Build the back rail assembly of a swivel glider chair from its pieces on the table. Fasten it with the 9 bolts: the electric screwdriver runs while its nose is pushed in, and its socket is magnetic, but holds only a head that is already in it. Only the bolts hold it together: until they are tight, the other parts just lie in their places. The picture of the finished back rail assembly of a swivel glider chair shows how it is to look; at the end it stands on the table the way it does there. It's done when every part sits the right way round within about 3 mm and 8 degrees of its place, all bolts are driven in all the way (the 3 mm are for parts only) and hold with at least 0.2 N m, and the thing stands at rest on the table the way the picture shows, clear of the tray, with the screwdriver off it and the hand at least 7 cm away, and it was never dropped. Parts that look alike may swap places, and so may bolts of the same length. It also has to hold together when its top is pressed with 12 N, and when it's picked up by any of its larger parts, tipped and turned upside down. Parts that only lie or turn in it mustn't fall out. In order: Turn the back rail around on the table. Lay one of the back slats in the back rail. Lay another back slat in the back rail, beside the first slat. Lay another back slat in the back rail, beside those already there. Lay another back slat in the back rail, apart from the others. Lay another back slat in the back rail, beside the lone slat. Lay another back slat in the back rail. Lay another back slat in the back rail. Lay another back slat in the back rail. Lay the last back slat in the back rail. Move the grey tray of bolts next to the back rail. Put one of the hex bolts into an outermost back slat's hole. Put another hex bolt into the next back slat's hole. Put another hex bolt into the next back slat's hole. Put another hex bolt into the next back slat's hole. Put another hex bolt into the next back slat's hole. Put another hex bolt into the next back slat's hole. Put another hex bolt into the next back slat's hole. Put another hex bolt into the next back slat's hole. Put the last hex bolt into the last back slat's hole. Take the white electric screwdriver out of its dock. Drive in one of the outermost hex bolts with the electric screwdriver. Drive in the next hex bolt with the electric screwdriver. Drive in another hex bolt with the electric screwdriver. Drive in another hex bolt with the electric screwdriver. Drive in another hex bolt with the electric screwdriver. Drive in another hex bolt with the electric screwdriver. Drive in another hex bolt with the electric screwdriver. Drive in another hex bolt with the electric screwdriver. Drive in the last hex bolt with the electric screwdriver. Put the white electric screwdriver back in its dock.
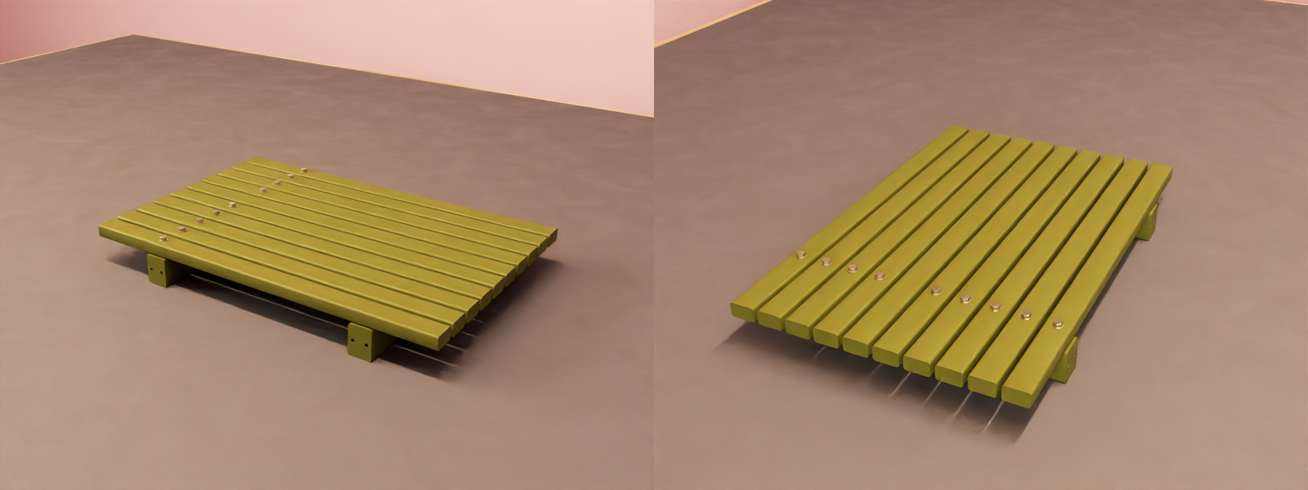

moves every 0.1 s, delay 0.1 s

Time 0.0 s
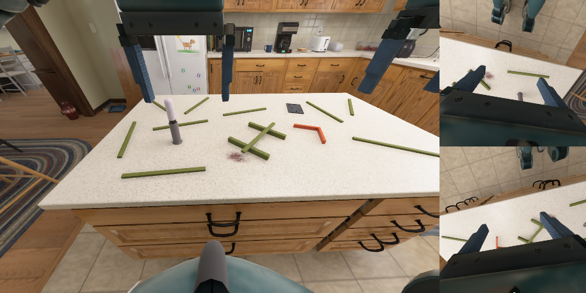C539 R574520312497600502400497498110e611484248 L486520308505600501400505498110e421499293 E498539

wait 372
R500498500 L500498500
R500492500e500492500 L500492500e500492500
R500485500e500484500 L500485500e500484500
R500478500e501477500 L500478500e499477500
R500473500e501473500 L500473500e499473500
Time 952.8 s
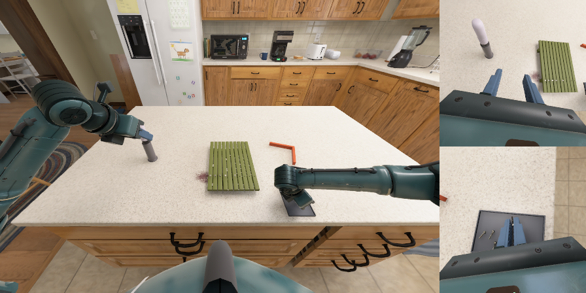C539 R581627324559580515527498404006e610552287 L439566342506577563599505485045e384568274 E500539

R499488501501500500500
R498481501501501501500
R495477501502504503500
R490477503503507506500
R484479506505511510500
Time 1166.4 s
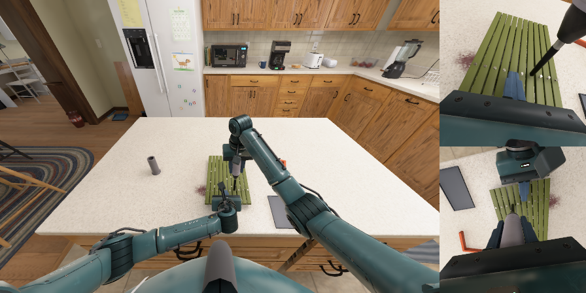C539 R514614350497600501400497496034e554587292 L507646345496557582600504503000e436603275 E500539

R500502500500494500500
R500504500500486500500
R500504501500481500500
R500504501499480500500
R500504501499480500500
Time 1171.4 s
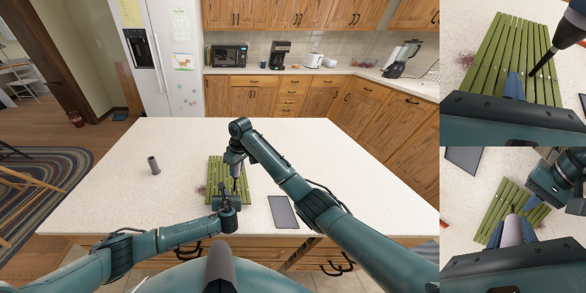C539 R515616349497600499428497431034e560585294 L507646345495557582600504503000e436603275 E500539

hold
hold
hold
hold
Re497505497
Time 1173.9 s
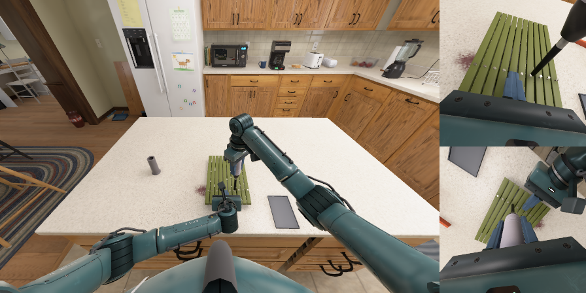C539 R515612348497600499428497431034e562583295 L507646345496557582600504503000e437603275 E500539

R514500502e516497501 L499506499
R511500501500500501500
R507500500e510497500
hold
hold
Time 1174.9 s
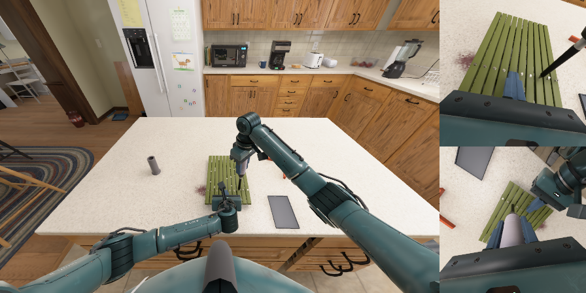C539 R521612348496600499428497431034e568581296 L507646345495557582600504503000e437603275 E500539

hold
hold
hold
hold
hold
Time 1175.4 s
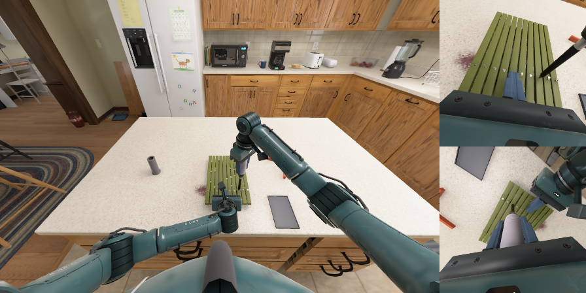C539 R521612348496600499428497431034e568581296 L507646345495557582600504503000e437603275 E500539

hold
hold
hold
hold
hold
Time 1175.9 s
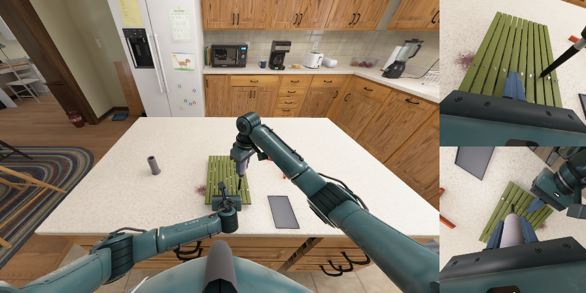C539 R521612348496600499428497431034e568581296 L507646345495557582600504503000e437603275 E500539

hold
R500500501
R500502502499500500500
R500503502
R500503501
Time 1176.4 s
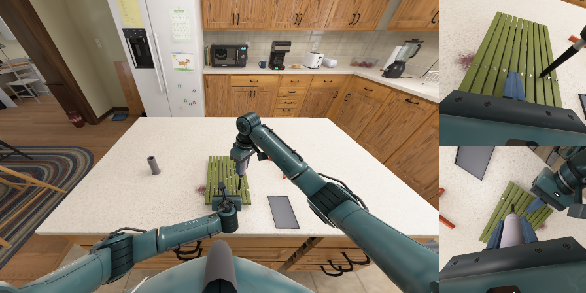C539 R521612349496600498428496431034e568581296 L507646345495557582600504503000e437603275 E500539

R500503500
R500502500
R500502500500504500500
R500502500500512500500
R500502500500517500500
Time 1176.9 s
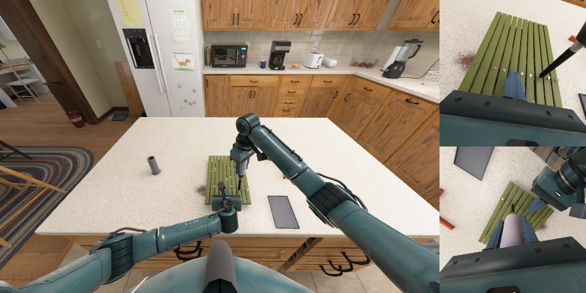C539 R521613349497600498427496432034e568581296 L507646346495557582600504503000e437603275 E500539

R499501501500519500500
R500501501500520500500
R500500501500520500500
R499500500500519500500
R499501500500519500500
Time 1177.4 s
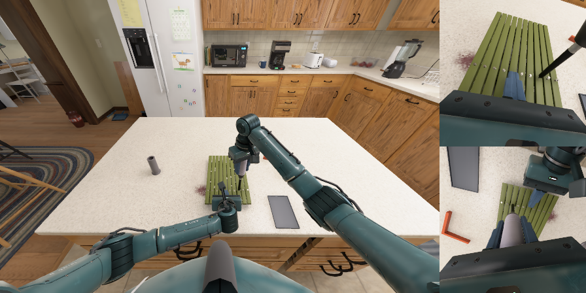C539 R520614350496600500408496461034e566583294 L507646345495557582600504503000e437603275 E500539

R500501500500519500500
R500500501500520500500
R500501501500516500500
R500501500500508500500
R500501500
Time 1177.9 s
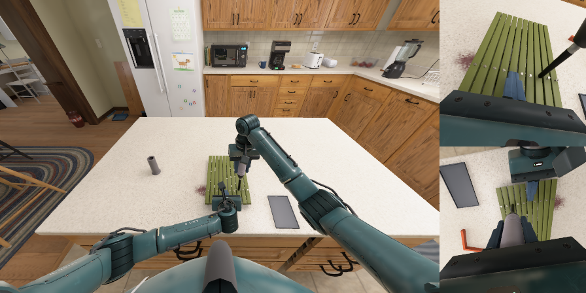C539 R520614350496600501400496494034e563585293 L507646345496557582600504503000e437603275 E500539

hold
hold
hold
R500502501500493500500
R500503501500485500500
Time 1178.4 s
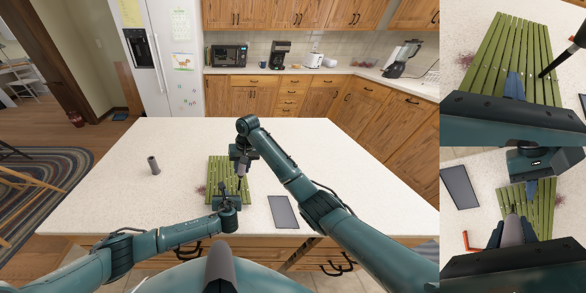C539 R520614350496600501400496496034e563585293 L507646345495557582600504503000e437603275 E500539

R500504501500481501500
R500504500500481500500
R499504500500481500500
R500504501500480500500
R500505501499480501500
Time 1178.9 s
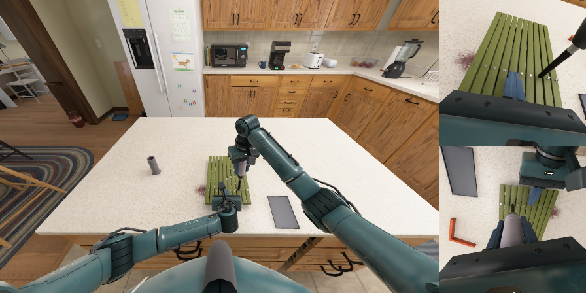C539 R520614350496600500406497466034e565584294 L507646346496557582600504503000e437603275 E500539

R500504501499480501500
R500505500500480500500
R500505500500481500500
R500505500500486500500
hold
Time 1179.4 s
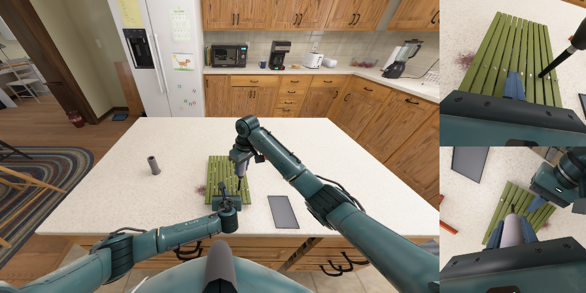C539 R520615349497600499424496435034e567582295 L507646346496557582600504503000e437603275 E500539

hold
hold
hold
R500505501
hold
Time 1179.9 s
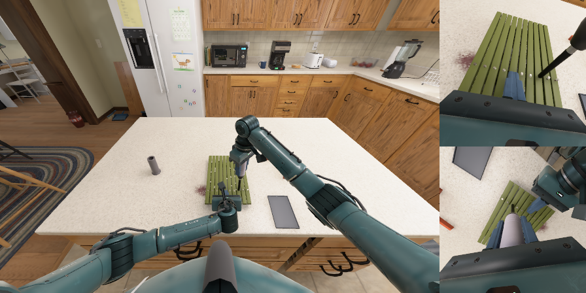C539 R520615349497600498428497431034e568582295 L507646346496557582600504503000e437603275 E500539

R500505500
hold
hold
hold
R500505501
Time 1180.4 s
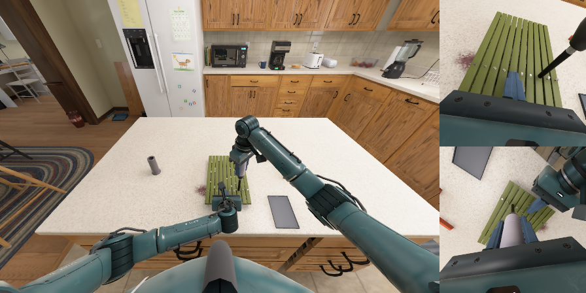C539 R520615349497600499428497431034e568582295 L507646346495557582600504503000e437603275 E500539

hold
R500505500
hold
hold
hold
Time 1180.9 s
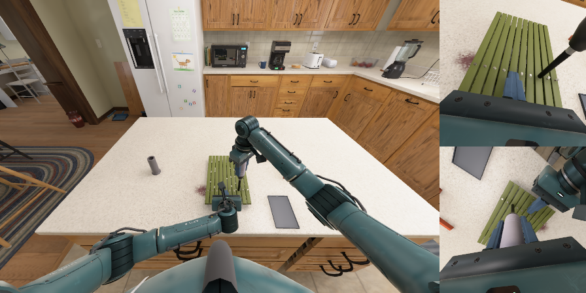C539 R520615349497600499428497431034e568582295 L507646346495557582600504503000e437603275 E500539

R500505501
hold
R500505500
hold
hold
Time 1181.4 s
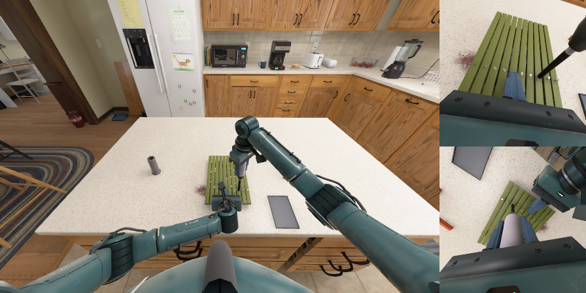C539 R520616349497600498428497431034e568582295 L507646346495557582600504503000e437603275 E500539

R500505501
hold
R500505501
hold
R500505500
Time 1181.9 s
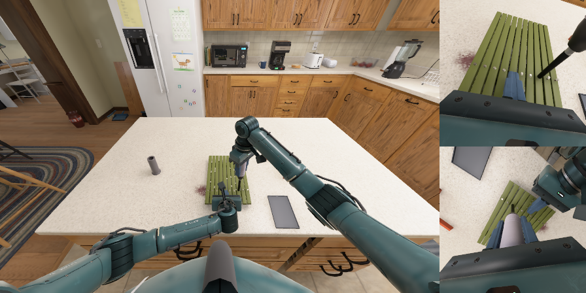C539 R520616349497600498428497431034e567582295 L507646346495557582600504503000e437603275 E500539

hold
hold
hold
R500506501
hold
